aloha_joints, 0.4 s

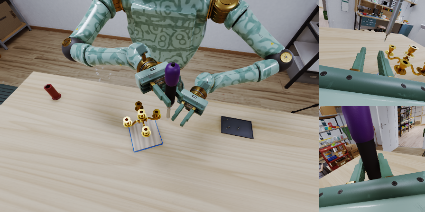R joints 81 18 -78 108 10 -50 -93, 566 115 353, 72 70 0, 70 -72 0, 29. L joints 66 57 -92 126 -22 -56 -63, 535 142 190, 90 -42 -10, -42 -91 0, 28. Torso joints 282. Base. Camera 827 131 690, -56 -12 -82, -21 98 0
[1.158, 0.991, -1.611, 2.195, -0.383, -0.981, -1.096, 0.25, 1.406, 0.320, -1.358, 1.889, 0.169, -0.877, -1.626, 0.27, 0.282, 0.000, 0.000, 0.000]

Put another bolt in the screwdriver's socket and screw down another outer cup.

[1.180, 1.027, -1.603, 2.258, -0.329, -0.996, -1.129, 0.20, 1.380, 0.503, -1.353, 1.894, 0.092, -0.668, -1.647, 0.01, 0.282, 0.000, 0.000, 0.000]
